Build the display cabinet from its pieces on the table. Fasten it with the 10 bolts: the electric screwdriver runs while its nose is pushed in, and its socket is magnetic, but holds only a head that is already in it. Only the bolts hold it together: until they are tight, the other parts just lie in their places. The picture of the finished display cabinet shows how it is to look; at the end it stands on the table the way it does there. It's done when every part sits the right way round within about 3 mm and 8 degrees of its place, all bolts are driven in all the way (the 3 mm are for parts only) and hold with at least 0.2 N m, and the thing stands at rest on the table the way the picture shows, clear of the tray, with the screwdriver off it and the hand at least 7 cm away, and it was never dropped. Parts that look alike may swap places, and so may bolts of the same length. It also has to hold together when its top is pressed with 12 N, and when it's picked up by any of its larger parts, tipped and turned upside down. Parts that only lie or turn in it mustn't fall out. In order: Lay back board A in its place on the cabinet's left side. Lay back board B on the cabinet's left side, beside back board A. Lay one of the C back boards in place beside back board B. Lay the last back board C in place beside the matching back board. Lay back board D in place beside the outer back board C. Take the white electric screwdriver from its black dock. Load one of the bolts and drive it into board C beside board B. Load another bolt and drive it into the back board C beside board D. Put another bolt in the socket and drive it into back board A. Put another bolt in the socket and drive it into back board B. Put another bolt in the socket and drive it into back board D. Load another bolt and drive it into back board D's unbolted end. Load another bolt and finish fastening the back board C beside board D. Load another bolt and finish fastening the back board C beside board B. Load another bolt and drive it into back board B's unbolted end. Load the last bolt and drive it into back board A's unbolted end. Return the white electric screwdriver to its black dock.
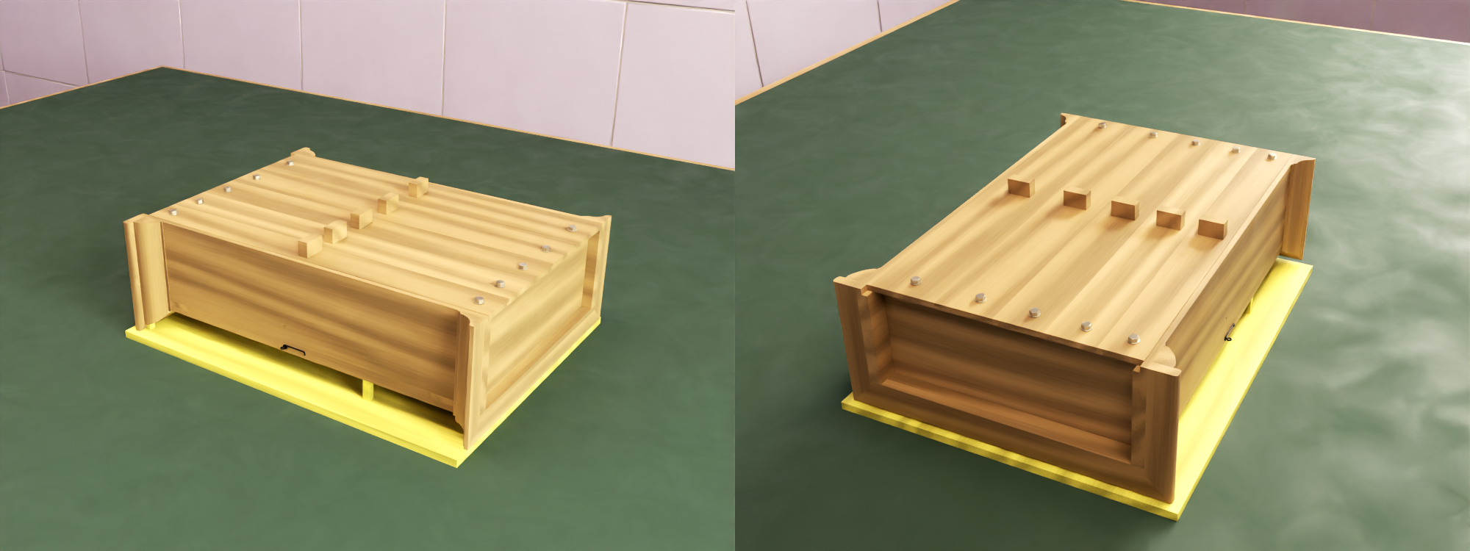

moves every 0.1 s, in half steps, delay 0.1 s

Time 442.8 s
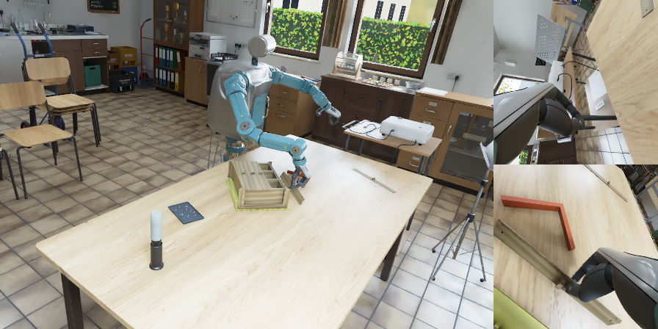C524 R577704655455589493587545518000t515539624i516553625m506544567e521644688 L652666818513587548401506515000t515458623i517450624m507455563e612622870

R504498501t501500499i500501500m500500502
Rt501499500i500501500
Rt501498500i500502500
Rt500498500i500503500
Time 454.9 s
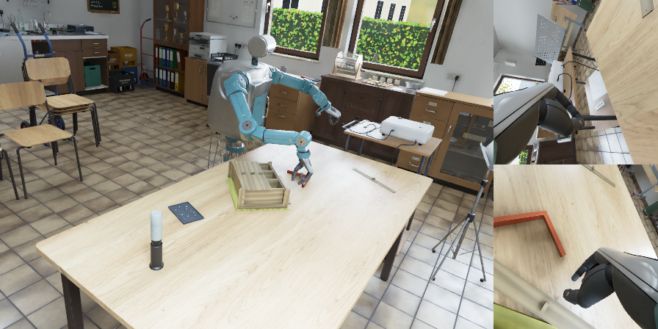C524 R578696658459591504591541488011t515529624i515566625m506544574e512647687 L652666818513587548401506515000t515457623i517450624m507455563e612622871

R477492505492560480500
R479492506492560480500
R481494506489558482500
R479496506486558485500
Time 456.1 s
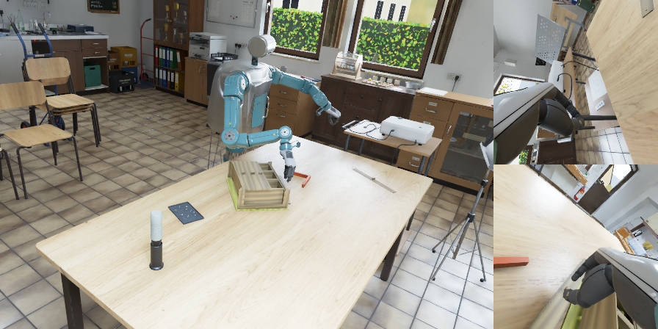C524 R567697664494600494516495401011t515529624i515566625m506544574e496665701 L652666818513587548401506515000t515457623i517450624m507455563e612622870

R494504504491520501500
R497502503497510501500
hold
hold
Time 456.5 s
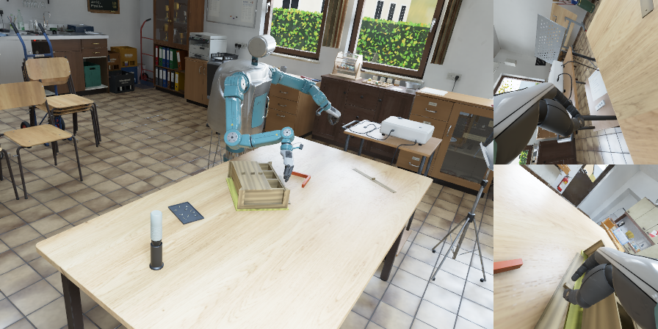C524 R567697665493599492506492401011t515529624i515566625m506544574e498666703 L652666818513587548401506515000t515457623i517450624m507455563e612622870

hold
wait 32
R501502498
R497504495
R496504492
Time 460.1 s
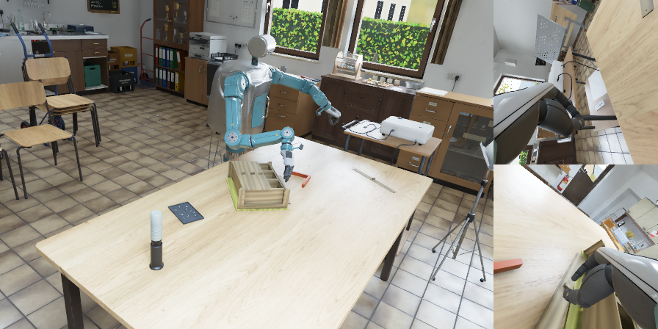C524 R567698665493599492507492401011t515529624i515566625m506544574e498666702 L652666818513587548401506515000t515457623i517450624m507455563e612622870

R494504492
R494506492498500499500
R494506492
R496504492
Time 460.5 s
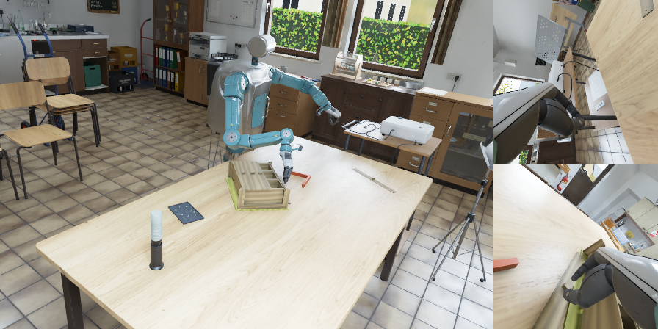C524 R565699663493599491506491401011t515529624i515566625m506544574e496666702 L652666818513587548401506515000t515457623i517450624m507455563e612622870

R496506492
R496508492
R496508492
R496508492
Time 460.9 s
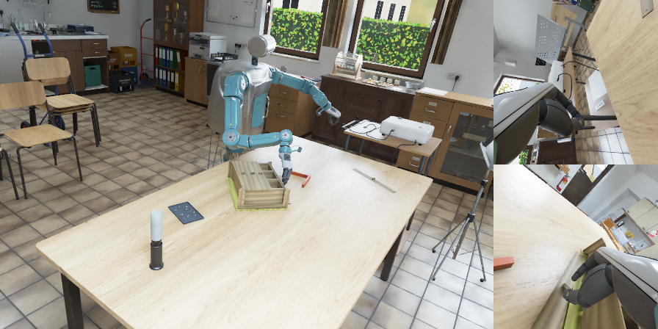C524 R565701661493599491506491401011t515529624i515566625m506544574e495666702 L652666818513587548401506515000t515457623i517450624m507455563e612622870

R496510494
R499510497
R500512500
R500512500
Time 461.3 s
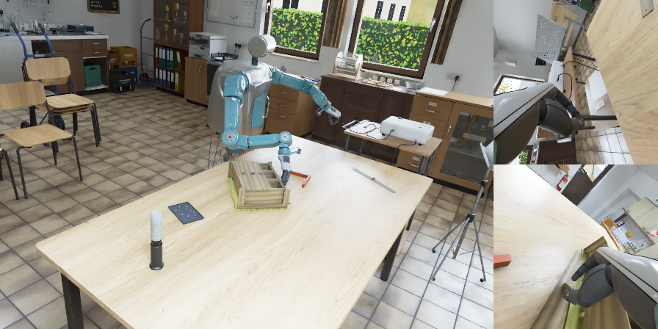C524 R564703660493599491506491401011t515529624i515566625m506544574e495666702 L652666818513587548401506515000t515457623i517450624m507455563e612622870

R500510500
R500508500
R498506499
R496506501
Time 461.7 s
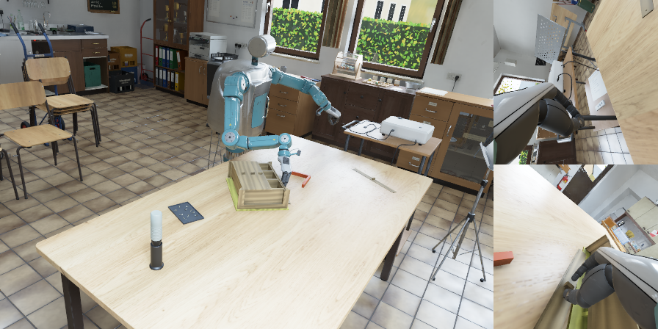C524 R564705660493599491506492401011t515529624i515566625m506544574e495666703 L652666818513587548401506515000t515457623i517450624m507455563e612622870

R496506501
R498506499
R500506500
R500500500
Rt500499501
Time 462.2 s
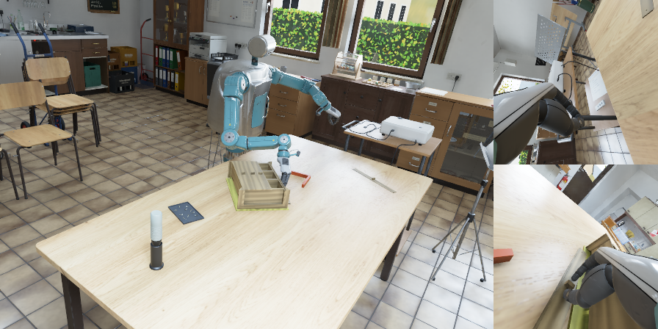C524 R563705660493599491506492401011t515529624i515566625m506544574e494667703 L652666818513587548401506515000t515457623i517450624m507455563e612622870

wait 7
Rt499499500
hold
hold
hold
hold
Rt499499499
Rt499503500i500499501
Rt500505500i500496500
Rt500504500
Rt501505500i501494500
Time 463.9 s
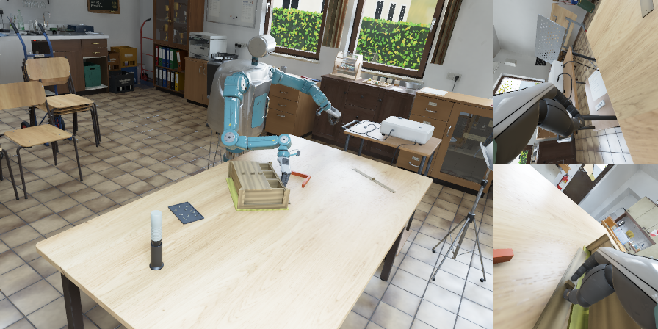C524 R563705660493599491506491401008t515531624i515563625m506544574e494667703 L652666818513587548401506515000t515457623i517450624m507455563e612622870

Rt500504500
Rt500504500i500495500
Rt500505500i501494500
Rt500505500
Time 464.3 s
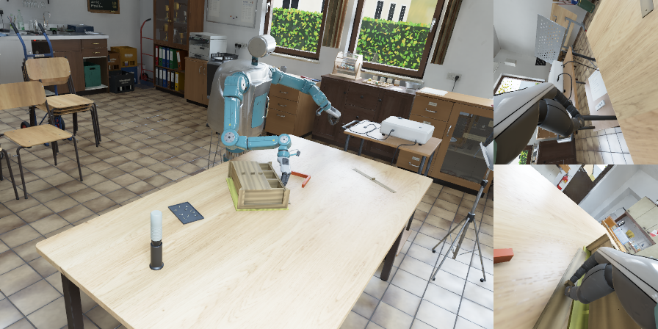C524 R563705660493599491506491401000t515536624i516558626m506544574e494667703 L652666818513587548401506515000t515457623i517450624m507455563e612622870

Rt500505500i500500499
Rt500503498i500495498
Rt500507497i501491497m500500498
Rt501509496i502487496m500500497
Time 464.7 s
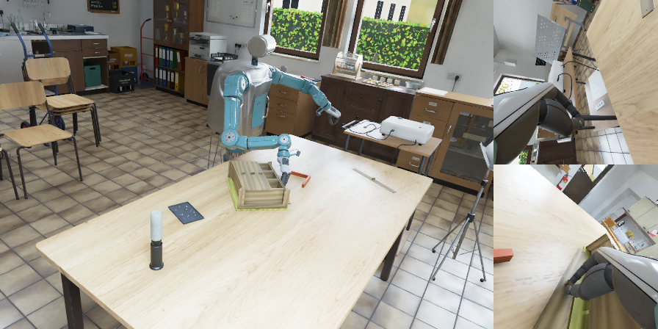C524 R563706660493599491506491401000t515538624i516556626m506544573e494667703 L652666818513587548401506515000t515457623i517450624m507455563e612622870

Rm500500497
Rm500500497
Rt501511497m500500497
Rm500500497
Ri502490497m500500497
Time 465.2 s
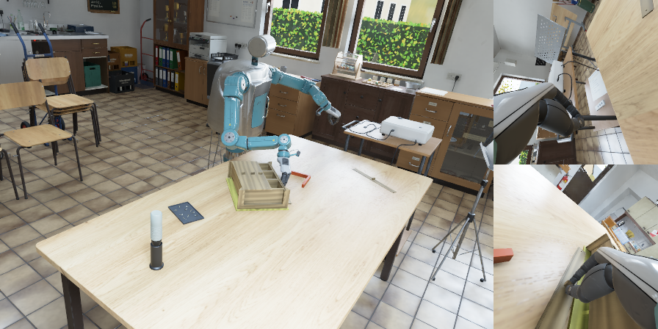C524 R563706660493599491506491401000t515537624i516555625m506544569e494667703 L652666818513587548401506515000t515457623i517450624m507455563e612622870

Rm500500497
Ri502490496m500500497
Rm500500497
Rm500500497
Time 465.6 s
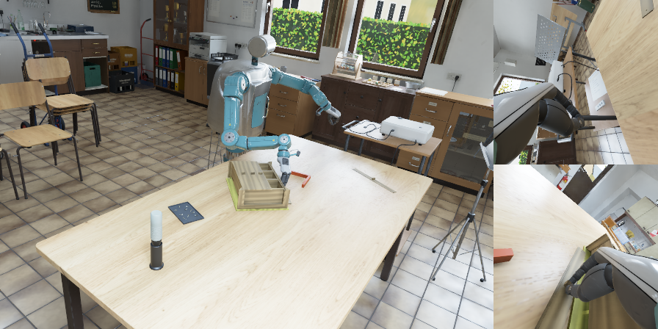C524 R563705660493599491506491401000t515538624i517555626m506544565e494667703 L652666818513587548401506515000t515457623i517450624m507455563e612622870

Rt502510496m500501498
hold
hold
hold
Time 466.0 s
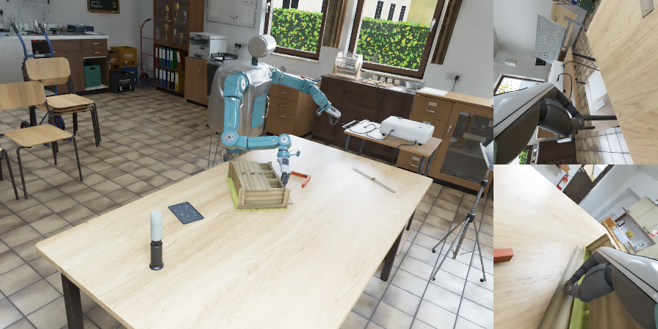C524 R563706660493599491506491401000t515538624i517555625m506545563e494667703 L652666818513587548401506515000t515457623i517450624m507455563e612622870

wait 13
Rt502511497
hold
hold
hold
hold
Ri501490497
hold
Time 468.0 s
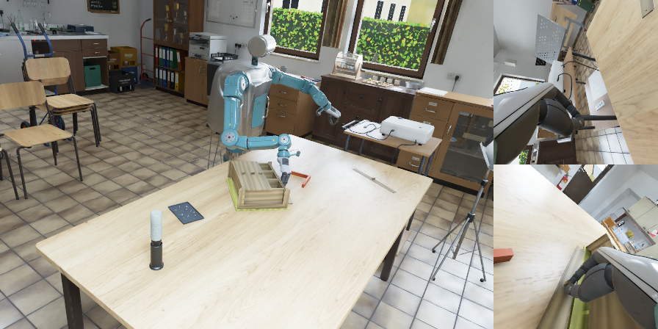C524 R563706660493599491506491401000t515538624i517555625m506545563e494667703 L652666818513587548401506515000t515457623i517450624m507455563e612622870

hold
hold
Rt503510496
hold
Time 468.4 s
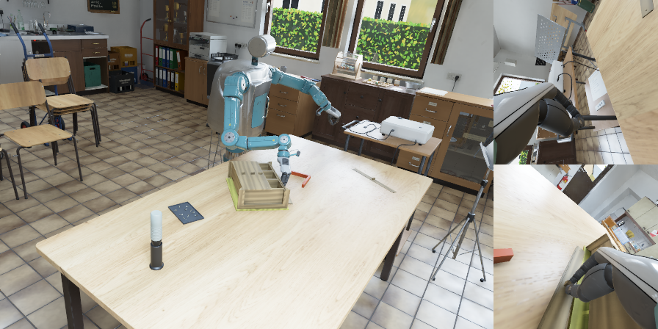C524 R563706660493599491506491401000t515538624i516556626m506545563e494667703 L652666818513587548401506515000t515457623i517450624m507455563e612622870

hold
hold
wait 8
R500498500
R498490499
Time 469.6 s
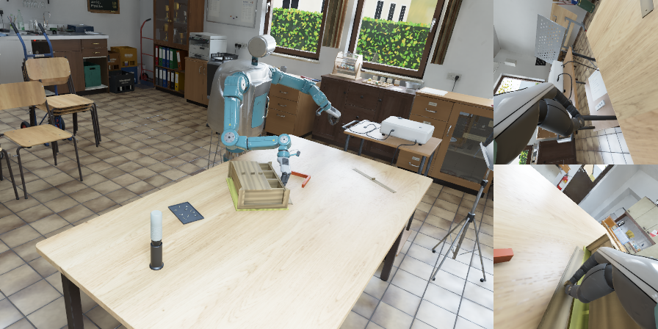C524 R563706660493599491507491401000t516537624i516555626m506545563e494667703 L652666818513587548401506515000t515457623i517450624m507455563e612622870

R500484500500498500500t502511497
R508484501501494498500
R518482502500490494500
R525474506501486490500t502510497
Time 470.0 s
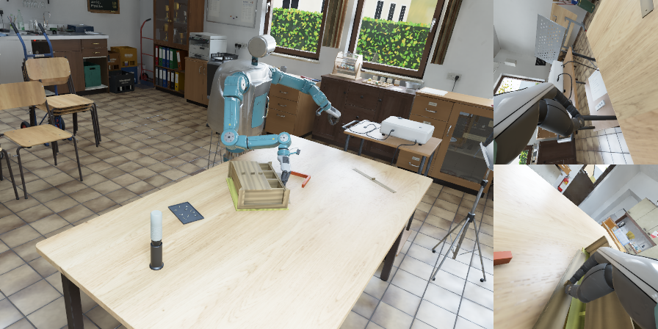C524 R564702660494599491509491401000t516538624i516555626m506545563e494666702 L652666818513587548401506515000t515457623i517450624m507455563e612622870

R527464507503484490500
R523452506502488492500
R516442501502492494500
R508436501
